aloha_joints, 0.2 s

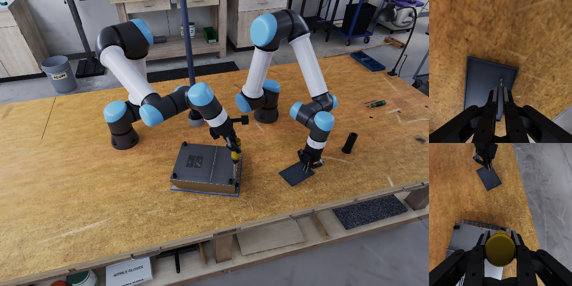R joints 27 14 92 124 68 -48, 534 68 283, 8 46 -88, 98 -20 -1, 36. L joints -19 12 125 138 87 -78, 538 426 52, 2 -4 -100, 86 51 -1, 7. Camera 1235 -184 999, -71 17 -69, 25 97 -2
[-0.324, 0.213, 2.184, 2.404, 1.520, -1.356, 0.09, 0.465, 0.245, 1.612, 2.165, 1.187, -0.845, 0.42]

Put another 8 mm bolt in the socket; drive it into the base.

[-0.324, 0.216, 2.185, 2.409, 1.520, -1.356, 0.10, 0.464, 0.247, 1.615, 2.169, 1.187, -0.846, 0.31]
